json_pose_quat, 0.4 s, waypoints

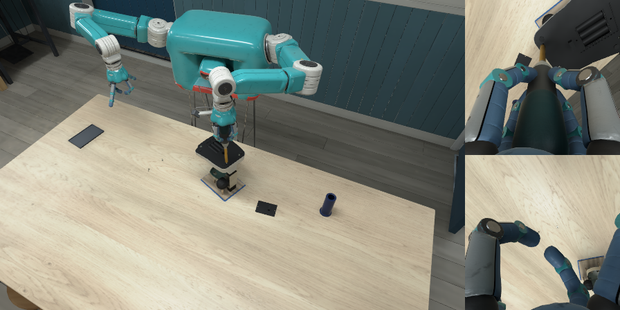R 325 -330 300, 0 0 -100, 0 100 0, 12, tips 0 -13 111, 96 0 108, 0 12 111, -95 0 110. L 503 176 354, 0 0 -100, -34 -94 0, 22, tips 0 17 123, 16 0 123, 0 -19 122, -18 0 122. Base. Camera 1212 430 1079, -64 -21 -74, -29 96 -1
{"right": {"position": [0.325, -0.330, 0.300], "rotation": [0.000, 0.001, 1.000, 0.002], "gripper": 0.012, "thumb": [0.000, -0.013, 0.111], "index": [0.096, 0.000, 0.108], "middle": [0.000, 0.012, 0.111], "ring": [-0.095, 0.000, 0.110]}, "left": {"position": [0.503, 0.176, 0.354], "rotation": [0.000, 0.985, -0.173, 0.002], "gripper": 0.022, "thumb": [0.000, 0.017, 0.123], "index": [0.016, 0.000, 0.123], "middle": [0.000, -0.019, 0.122], "ring": [-0.018, 0.000, 0.122]}, "base": [0.000, 0.000, 0.000]}

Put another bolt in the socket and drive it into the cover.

{"right": {"index": [0.097, 0.000, 0.109], "middle": [0.000, 0.012, 0.110], "ring": [-0.096, 0.000, 0.108]}, "left": {"position": [0.502, 0.176, 0.351], "gripper": 0.008, "thumb": [0.001, -0.006, 0.109], "index": [-0.016, -0.003, 0.100], "middle": [0.002, 0.014, 0.098], "ring": [0.010, -0.003, 0.104]}, "base": [0.001, 0.000, 0.000]}
